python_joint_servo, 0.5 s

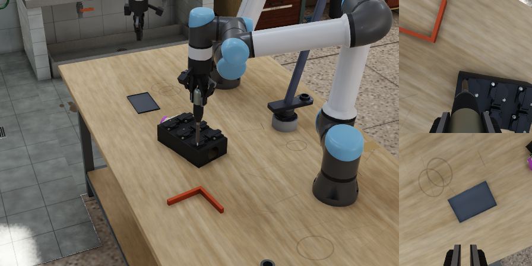R joints -18 -17 112 95 90 9, 451 -404 1058, 1 0 -100, 44 90 1, 10. L joints 26 -3 104 102 91 54, 423 100 1035, 2 1 -100, 47 -88 0, 34. Camera 1084 1538 1946, -35 -76 -55, -91 41 2
right.servo_j([-0.309, -0.300, 1.948, 1.652, 1.571, 0.149])
right.gripper.move(0.010)
left.servo_j([0.449, -0.055, 1.813, 1.773, 1.586, 0.936])
left.gripper.move(0.034)

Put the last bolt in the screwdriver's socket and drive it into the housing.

left.servo_j([0.449, -0.050, 1.837, 1.802, 1.586, 0.936])
left.gripper.move(0.024)
